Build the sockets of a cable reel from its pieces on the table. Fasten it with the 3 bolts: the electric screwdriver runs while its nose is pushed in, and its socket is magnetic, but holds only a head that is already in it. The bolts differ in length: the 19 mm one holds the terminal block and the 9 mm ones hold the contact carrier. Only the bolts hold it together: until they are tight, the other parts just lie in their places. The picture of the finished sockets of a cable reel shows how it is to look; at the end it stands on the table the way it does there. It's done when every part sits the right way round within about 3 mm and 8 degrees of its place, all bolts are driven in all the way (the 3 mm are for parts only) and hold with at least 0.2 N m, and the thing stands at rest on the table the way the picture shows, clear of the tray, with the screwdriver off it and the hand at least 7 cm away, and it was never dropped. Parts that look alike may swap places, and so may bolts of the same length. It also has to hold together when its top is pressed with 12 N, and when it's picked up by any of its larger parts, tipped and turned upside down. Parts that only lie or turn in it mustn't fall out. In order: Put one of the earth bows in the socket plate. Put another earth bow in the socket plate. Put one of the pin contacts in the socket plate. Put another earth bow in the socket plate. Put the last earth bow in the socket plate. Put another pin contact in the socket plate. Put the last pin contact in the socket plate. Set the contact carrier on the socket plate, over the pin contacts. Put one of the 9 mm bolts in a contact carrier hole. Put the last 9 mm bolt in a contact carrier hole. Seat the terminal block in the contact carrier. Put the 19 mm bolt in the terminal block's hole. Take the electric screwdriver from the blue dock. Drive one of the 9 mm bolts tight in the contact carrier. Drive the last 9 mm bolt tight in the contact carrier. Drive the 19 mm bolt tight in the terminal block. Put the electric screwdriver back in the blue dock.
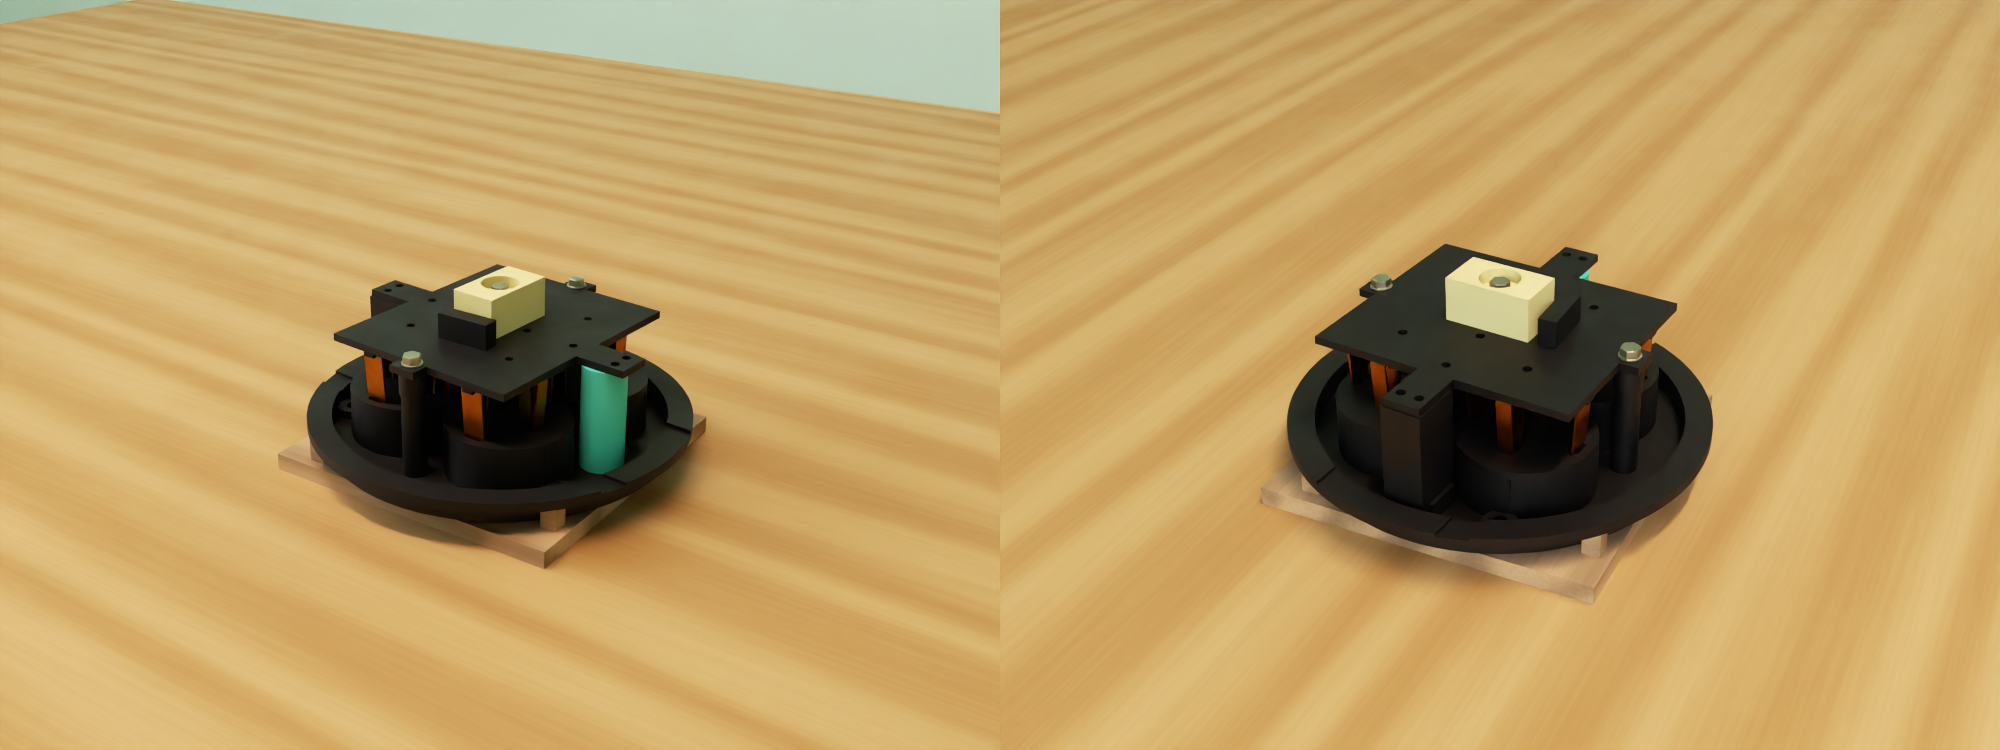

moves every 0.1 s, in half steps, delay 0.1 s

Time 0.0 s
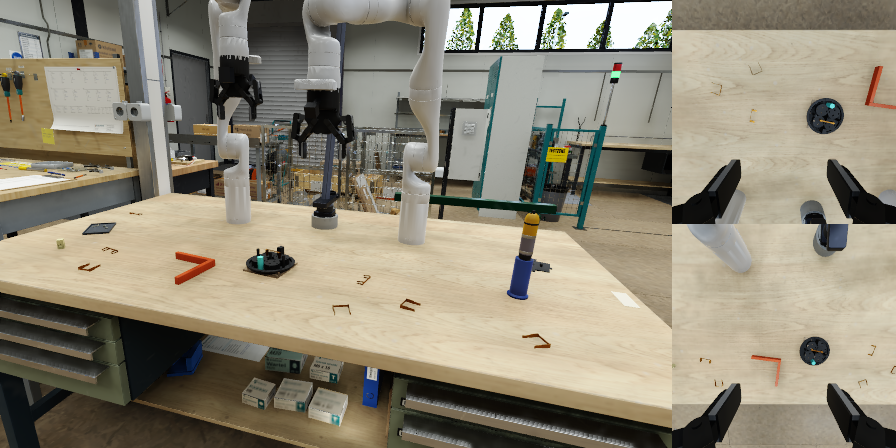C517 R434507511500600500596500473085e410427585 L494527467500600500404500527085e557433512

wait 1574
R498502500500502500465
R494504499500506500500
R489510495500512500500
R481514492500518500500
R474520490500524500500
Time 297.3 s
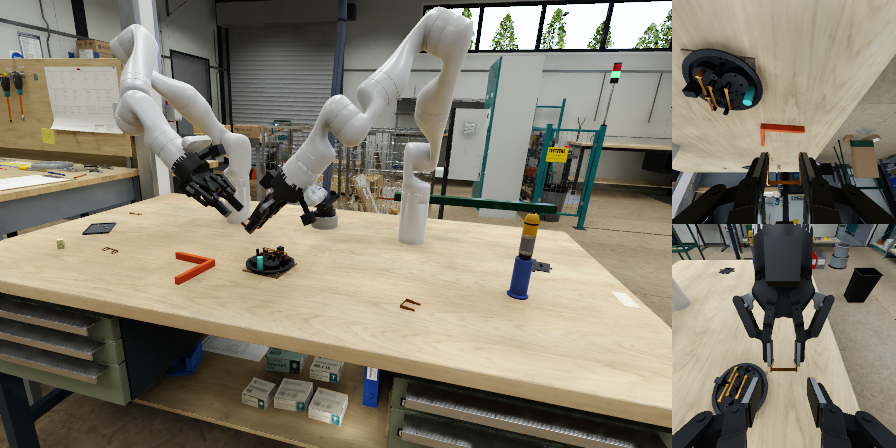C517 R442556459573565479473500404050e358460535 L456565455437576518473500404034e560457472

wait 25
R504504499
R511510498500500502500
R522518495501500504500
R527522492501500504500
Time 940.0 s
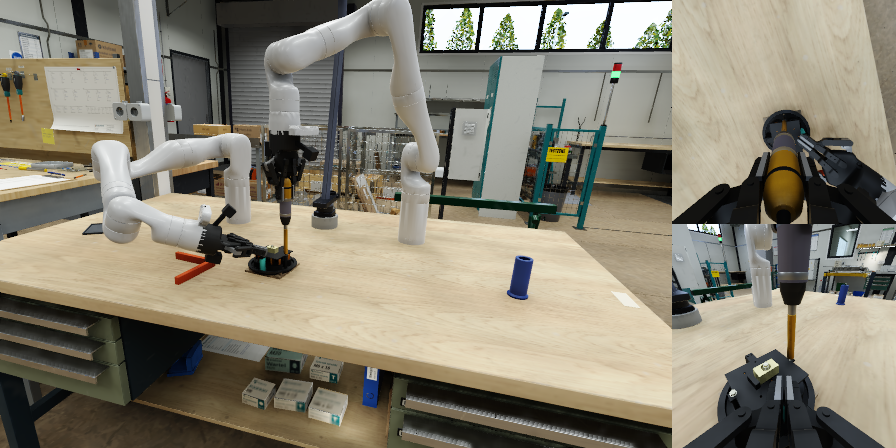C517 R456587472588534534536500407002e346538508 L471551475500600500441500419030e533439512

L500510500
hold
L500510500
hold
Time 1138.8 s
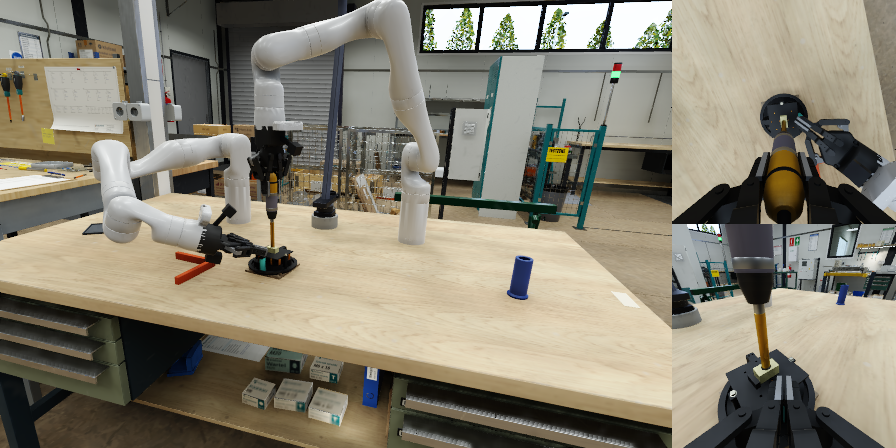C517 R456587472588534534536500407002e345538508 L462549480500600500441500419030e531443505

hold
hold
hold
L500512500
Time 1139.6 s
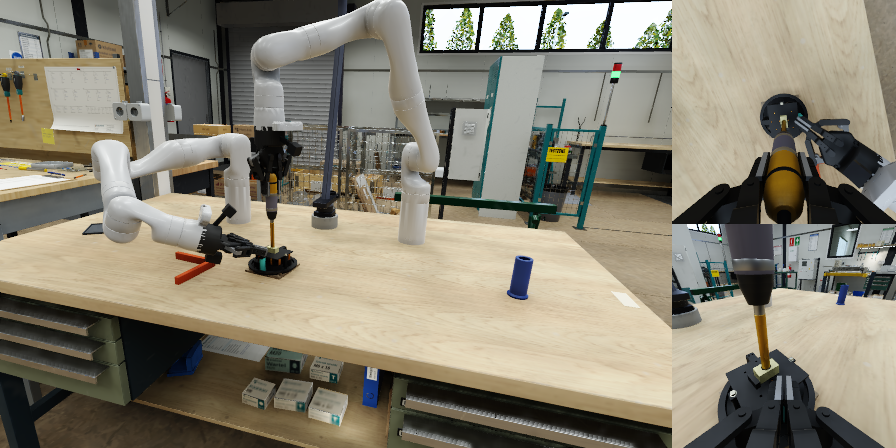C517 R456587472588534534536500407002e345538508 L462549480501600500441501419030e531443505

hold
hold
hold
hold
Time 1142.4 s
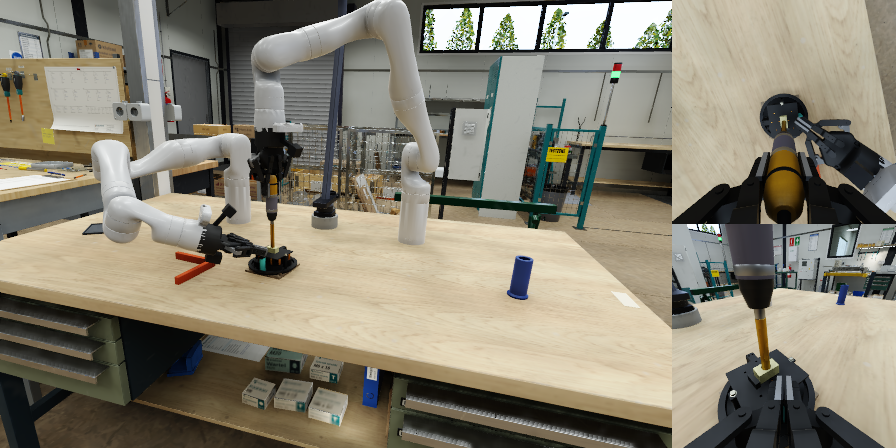C517 R456587472588534534536500407002e345538508 L462550480500600500441500419030e531443504

L502510500500500502500
L502510500
hold
Le504506482
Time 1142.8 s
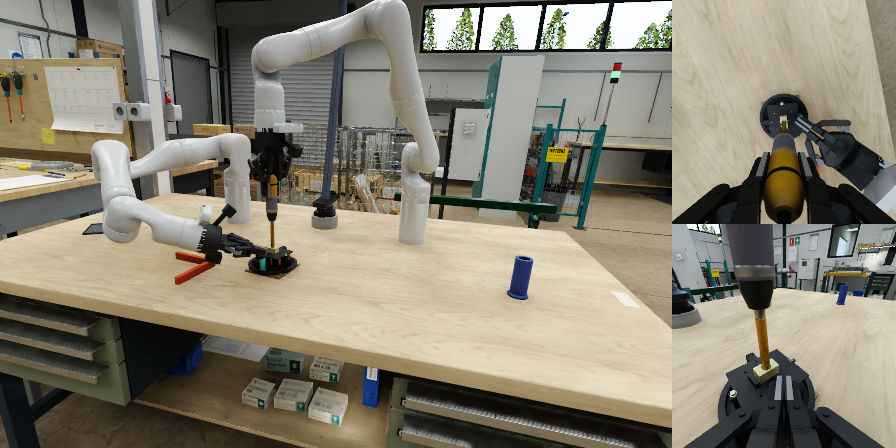C517 R456587472588534534536500407002e345538508 L462550480500600500442500419030e531443505

hold
hold
hold
hold
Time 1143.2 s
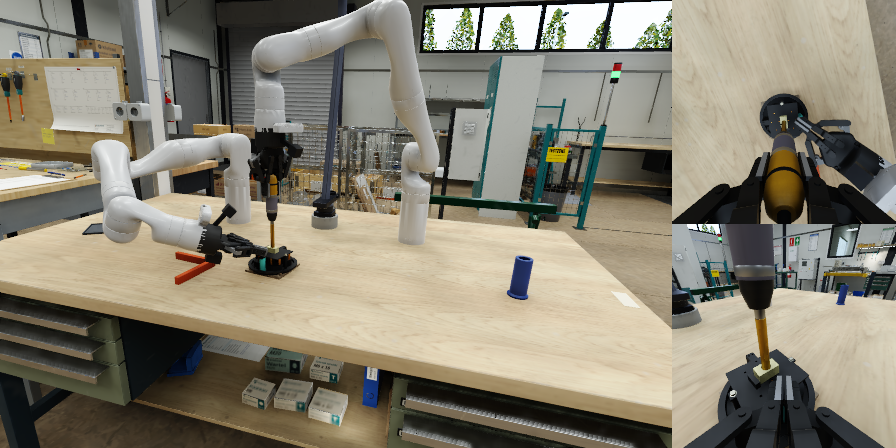C517 R456587472588534534536500407002e345538508 L462550480500600500442500419030e532443504

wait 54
L500508500
L500502500
L500492500
L502482500
R500510502 L500470500
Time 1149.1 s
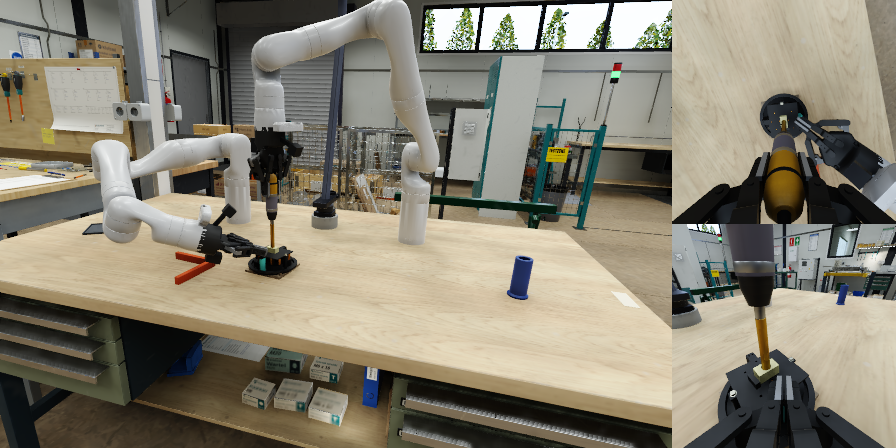C517 R456587472588534534536500407001e345538508 L462549480500600500442500419030e532443504

L500448500
L504442499
L530446493
R500508502500500502507 L560456488
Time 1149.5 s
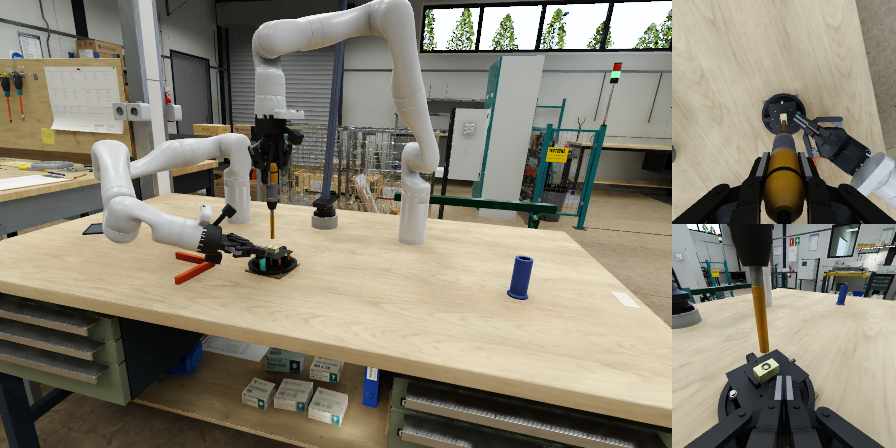C517 R456587472588534534536500407001e345538508 L462540480500600500442500419030e534441506

R500502502 L586474483
R496494501500500502539 L596488486
R488482499 L599496480
R476470490 L600494478
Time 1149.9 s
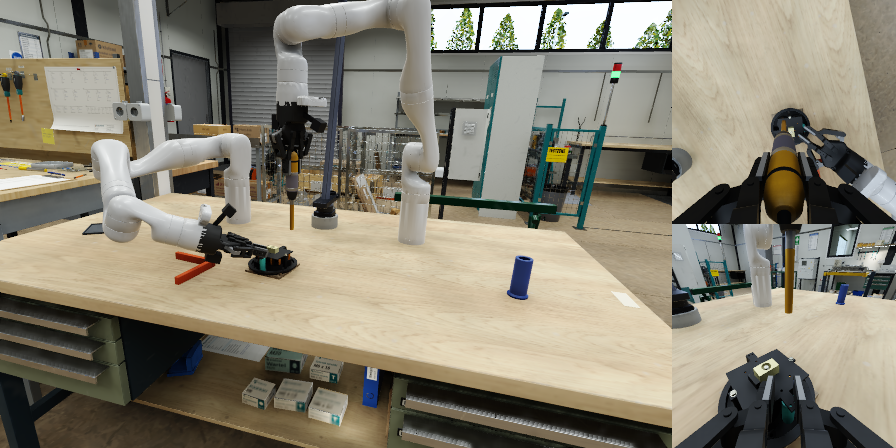C517 R456587472588534534536500407031e345537508 L478535477499600500442500419030e547435511

R457462482 L600494478
R443458478 L602494479
R434452474 L602496479
R434452474 L602494479
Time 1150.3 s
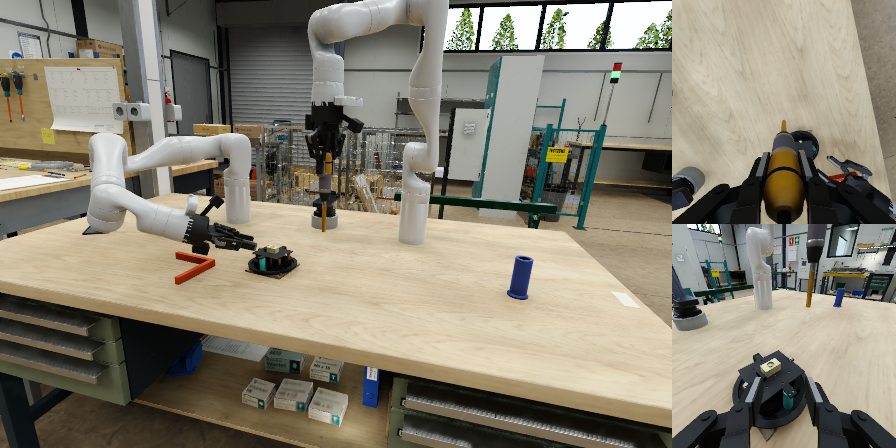C517 R448580469588534533536500407045e343532510 L499534473499600500442500419030e559431518

R440458476 L599496480
R452464478 L597496480
R461472481 L597498482
R471476485 L597496482
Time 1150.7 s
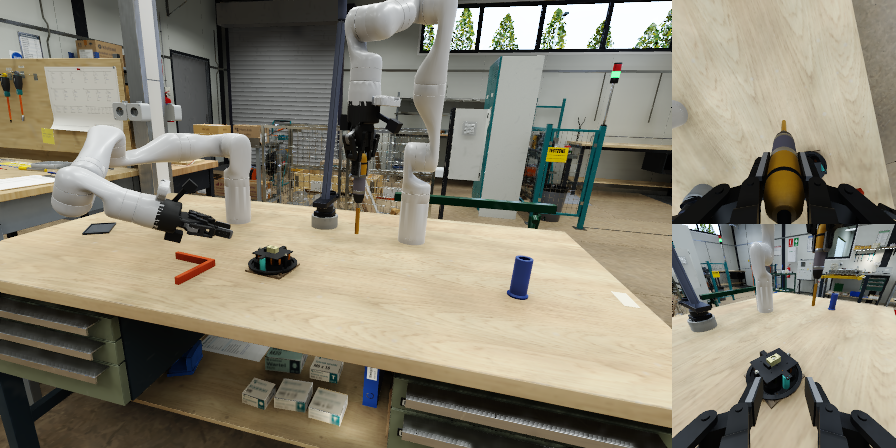C517 R435571464588535533536500407045e342528511 L520533468499600500442500419030e567428526

R480482491 L597496482
R489490495 L597496482
L595496481
L595496479
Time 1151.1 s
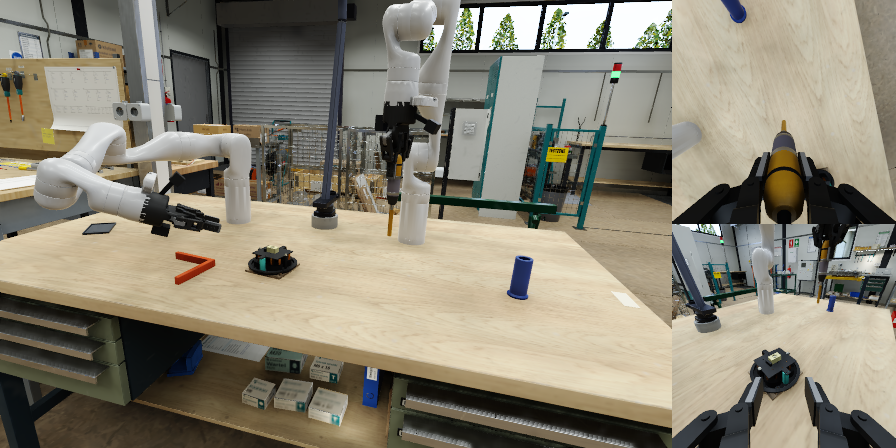C517 R430567462588535534536500407045e343526510 L540533465499600500442500419030e571427533

L595496479
R500500502 L598496478
L598494478
L597494480
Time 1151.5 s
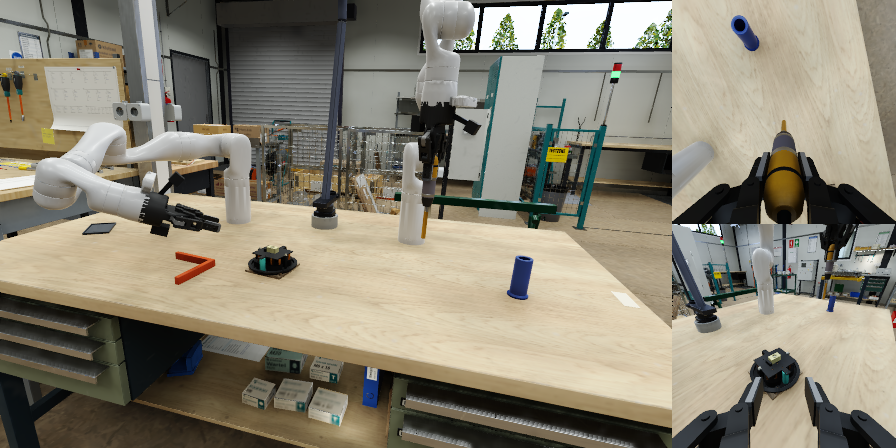C517 R430567462588534534536500407045e343526510 L560532460499600500442500419030e573427534

L597496480
L597496480
L600496478
L600496478
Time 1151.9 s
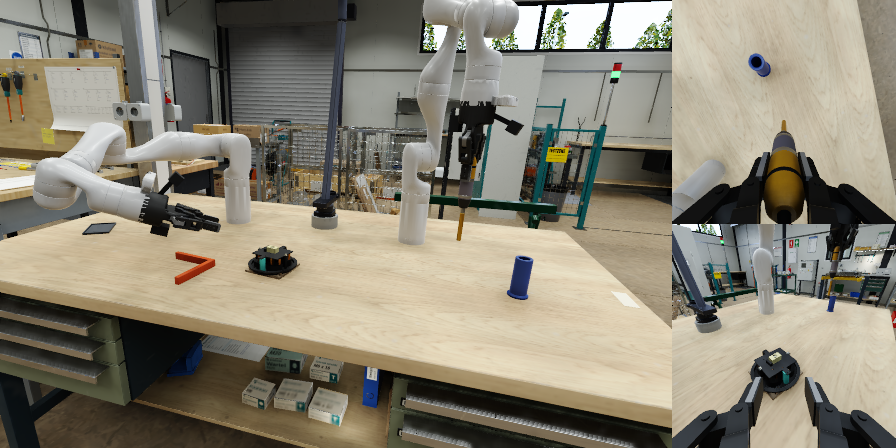C517 R430567462588534534536500407045e343526510 L581531456499600500442500419030e575428531

L599496480
L596494484
L590494486
L577498485
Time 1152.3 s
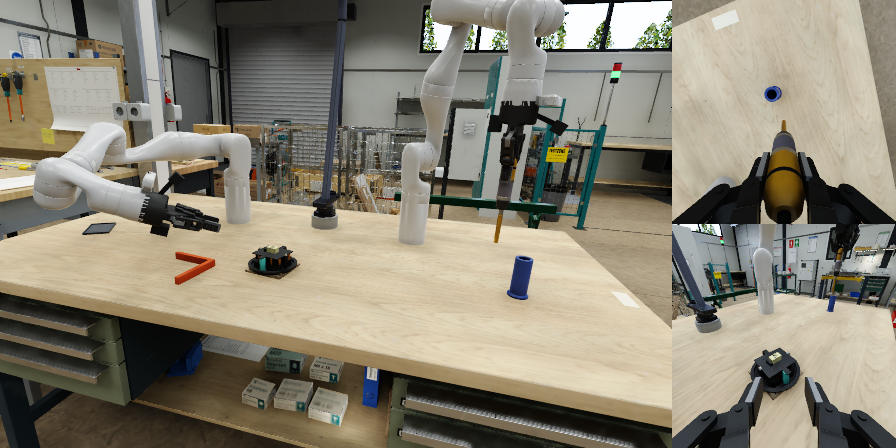C517 R430567462588534534536500407045e343526510 L601531452499600500442500419030e580429524

L560508488
L544514490
L522516495
L508514500
